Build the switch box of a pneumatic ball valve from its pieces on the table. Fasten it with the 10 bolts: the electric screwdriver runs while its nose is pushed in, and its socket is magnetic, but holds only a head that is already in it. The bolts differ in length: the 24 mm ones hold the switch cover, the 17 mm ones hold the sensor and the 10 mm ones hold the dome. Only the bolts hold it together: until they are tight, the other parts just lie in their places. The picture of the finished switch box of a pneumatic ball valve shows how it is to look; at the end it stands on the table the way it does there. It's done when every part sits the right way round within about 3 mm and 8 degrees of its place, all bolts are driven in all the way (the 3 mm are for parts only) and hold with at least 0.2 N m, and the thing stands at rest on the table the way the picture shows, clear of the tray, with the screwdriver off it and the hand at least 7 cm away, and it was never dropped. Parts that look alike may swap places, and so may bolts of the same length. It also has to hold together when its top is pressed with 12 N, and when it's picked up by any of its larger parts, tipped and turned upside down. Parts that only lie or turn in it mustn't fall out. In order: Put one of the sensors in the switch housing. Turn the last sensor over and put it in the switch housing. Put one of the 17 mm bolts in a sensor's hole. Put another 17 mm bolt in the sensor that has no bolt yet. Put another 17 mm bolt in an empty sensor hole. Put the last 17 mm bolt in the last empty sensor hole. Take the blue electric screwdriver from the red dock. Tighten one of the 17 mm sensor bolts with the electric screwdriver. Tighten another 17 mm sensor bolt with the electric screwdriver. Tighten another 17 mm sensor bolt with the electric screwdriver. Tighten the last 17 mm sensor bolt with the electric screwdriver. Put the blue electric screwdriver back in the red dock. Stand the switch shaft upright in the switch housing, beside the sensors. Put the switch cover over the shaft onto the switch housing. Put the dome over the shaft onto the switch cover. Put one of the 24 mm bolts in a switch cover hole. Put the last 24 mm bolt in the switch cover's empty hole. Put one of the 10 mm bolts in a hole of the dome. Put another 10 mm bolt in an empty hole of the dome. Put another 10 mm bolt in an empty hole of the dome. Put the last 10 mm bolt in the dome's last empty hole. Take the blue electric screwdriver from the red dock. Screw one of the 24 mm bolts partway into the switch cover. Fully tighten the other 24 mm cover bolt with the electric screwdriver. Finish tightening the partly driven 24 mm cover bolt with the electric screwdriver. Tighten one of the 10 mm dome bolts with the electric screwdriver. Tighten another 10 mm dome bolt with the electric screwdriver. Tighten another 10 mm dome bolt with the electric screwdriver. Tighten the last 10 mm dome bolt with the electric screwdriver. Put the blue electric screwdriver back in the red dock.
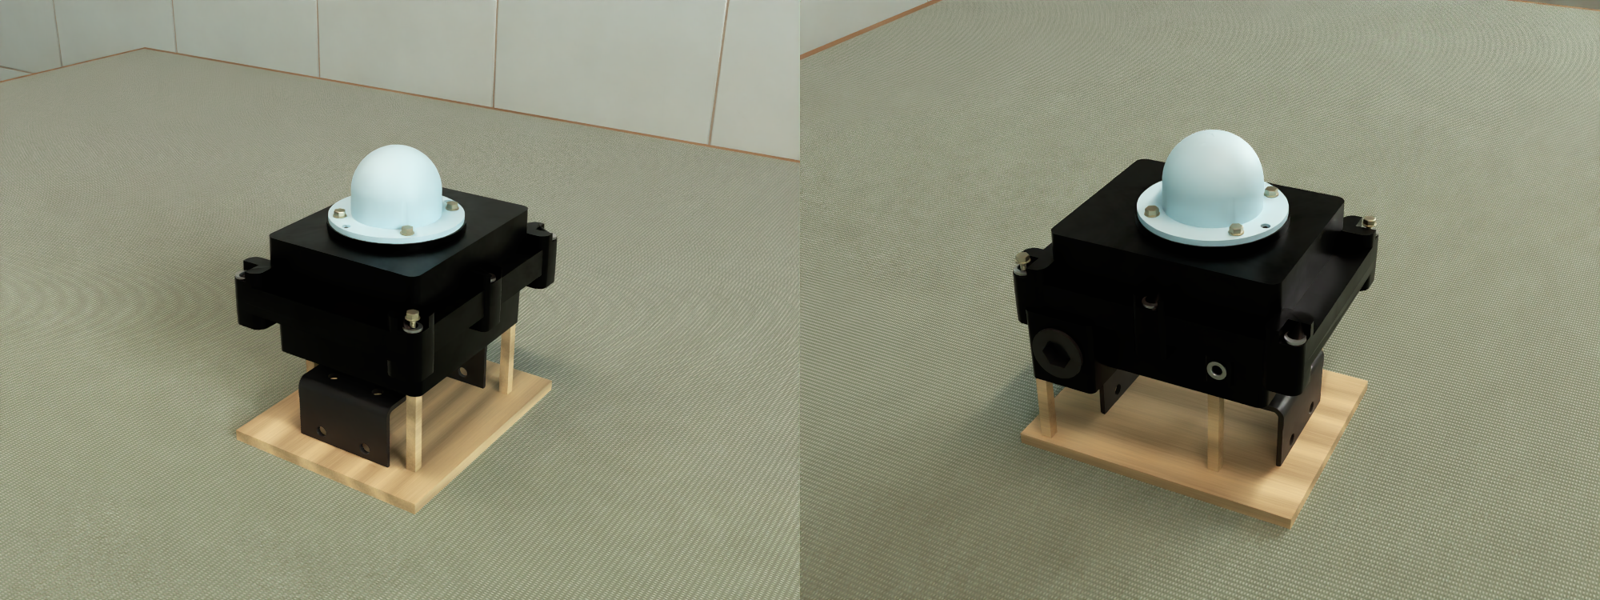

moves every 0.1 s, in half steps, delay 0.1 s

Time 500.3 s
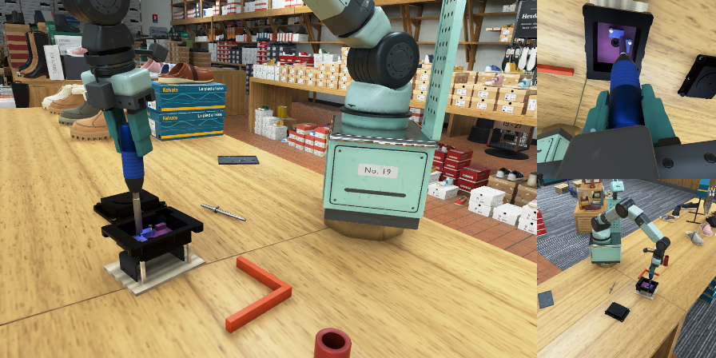C518 R447537402509598520409501541034e498442436

hold
hold
hold
hold
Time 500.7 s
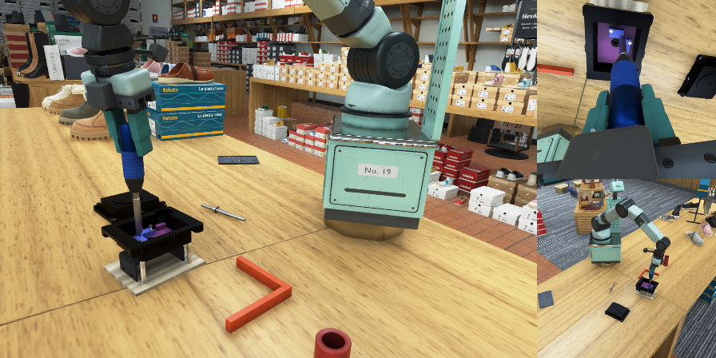C518 R447537402509598520409501541034e498442436

hold
hold
hold
hold
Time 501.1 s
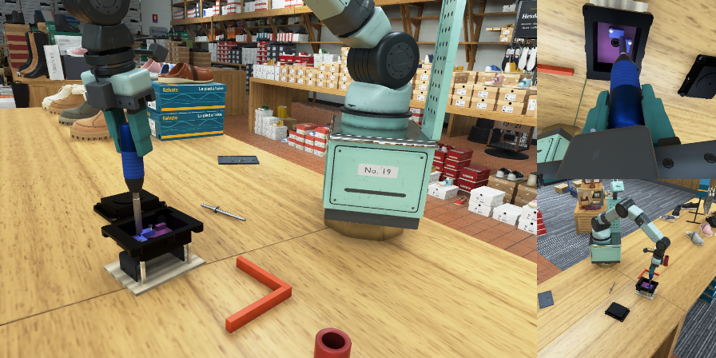C518 R447537402509598520409501541034e498442436

hold
hold
R500504500
hold
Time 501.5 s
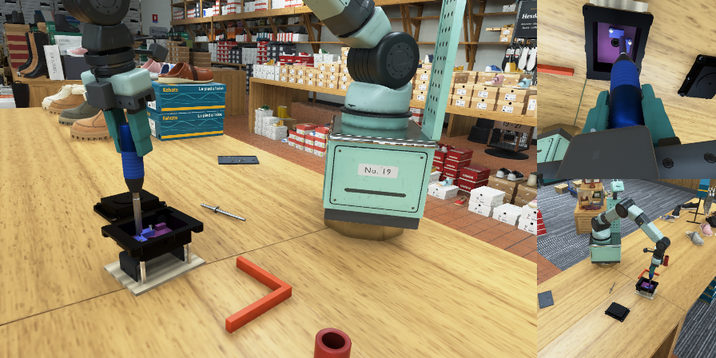C518 R447537402509598520409501541034e498442436

R500506500
hold
R502506501
R502506501
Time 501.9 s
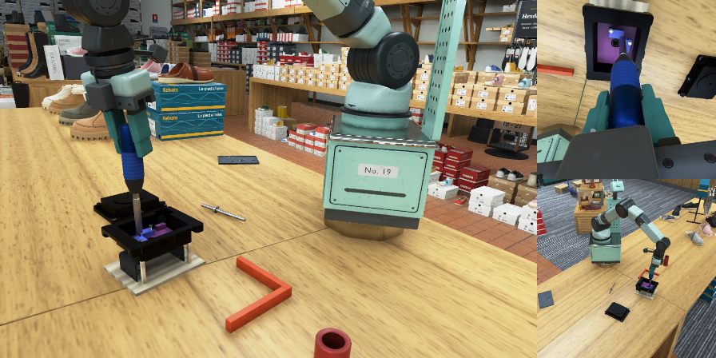C518 R447537402509598520409501541034e498442436

hold
R500506500
hold
hold
